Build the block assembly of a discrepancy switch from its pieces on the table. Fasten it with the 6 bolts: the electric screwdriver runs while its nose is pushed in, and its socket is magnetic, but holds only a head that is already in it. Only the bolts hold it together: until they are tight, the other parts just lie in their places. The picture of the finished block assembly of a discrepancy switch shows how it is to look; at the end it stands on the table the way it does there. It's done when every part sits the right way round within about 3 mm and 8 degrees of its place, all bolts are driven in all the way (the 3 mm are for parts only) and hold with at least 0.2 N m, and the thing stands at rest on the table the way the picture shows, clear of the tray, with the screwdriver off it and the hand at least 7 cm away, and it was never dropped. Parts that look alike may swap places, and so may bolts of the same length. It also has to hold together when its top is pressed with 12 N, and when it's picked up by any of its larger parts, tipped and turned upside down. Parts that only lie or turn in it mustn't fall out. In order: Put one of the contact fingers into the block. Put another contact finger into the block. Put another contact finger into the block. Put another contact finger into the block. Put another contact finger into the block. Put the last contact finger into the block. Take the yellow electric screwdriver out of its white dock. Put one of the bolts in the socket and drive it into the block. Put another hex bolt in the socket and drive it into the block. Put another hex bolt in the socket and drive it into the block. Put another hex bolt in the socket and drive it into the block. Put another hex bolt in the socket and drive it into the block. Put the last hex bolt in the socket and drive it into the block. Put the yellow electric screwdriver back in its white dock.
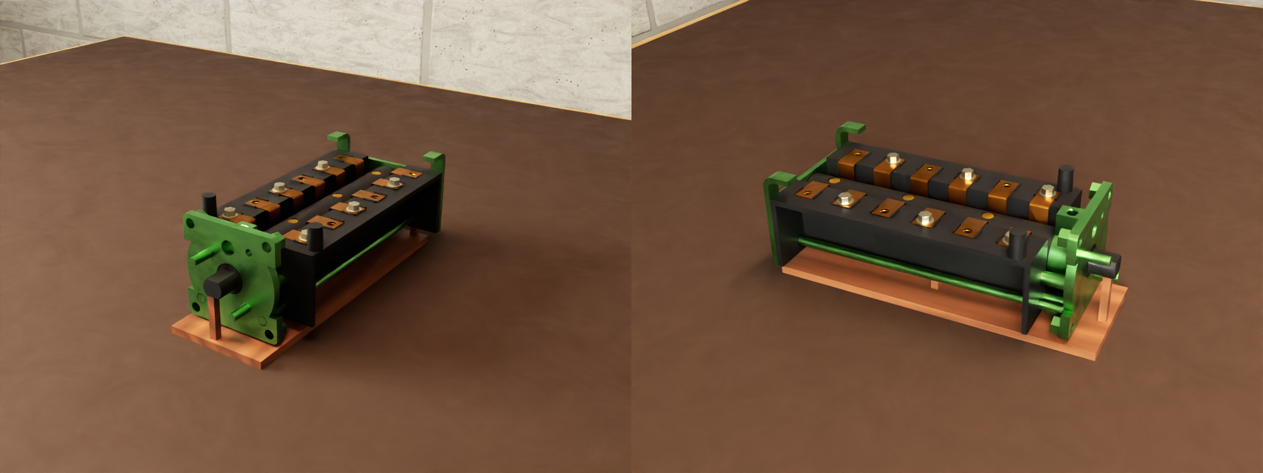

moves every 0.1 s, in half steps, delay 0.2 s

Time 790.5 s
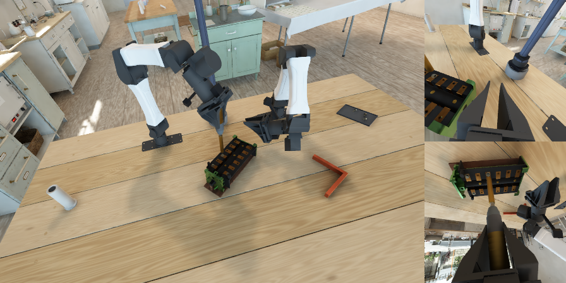C544 R495613383553580472547500588030 L519639419412535532539514591021

L582522423483480481500
L594522420482478479500
L604524424482478479500
L612522432483478477500
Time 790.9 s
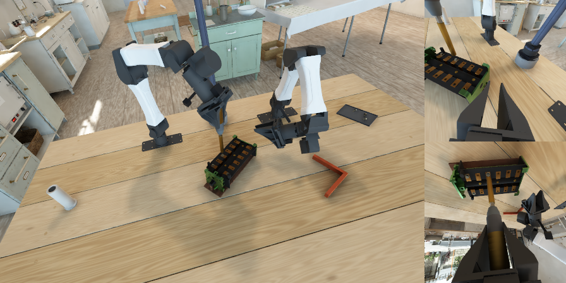C544 R494613383553580472547500588030 L532642406413545519530519593021

L618520444487478475500
L622520454490478476500
L627520462491476475500
L631520471492478477500
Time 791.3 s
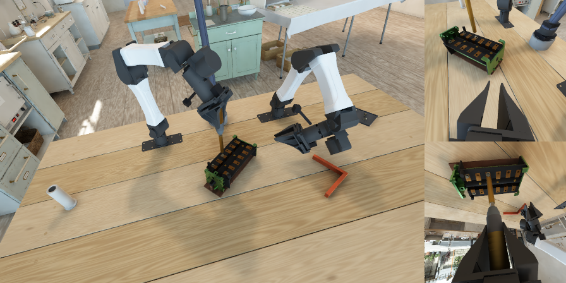C544 R494613383553580472547500588030 L551645396419558503521525595021

L634518481494478476500
L635518489496478476500
L632516497498478475500
L631516506500478476500
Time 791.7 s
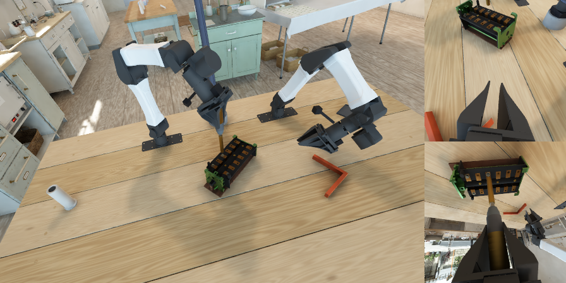C544 R495613383553580472547500588030 L574649392428569490512527596021

L630516518500478476500
L628516527503478477500
L627514536503480477500
L625512542506480478500
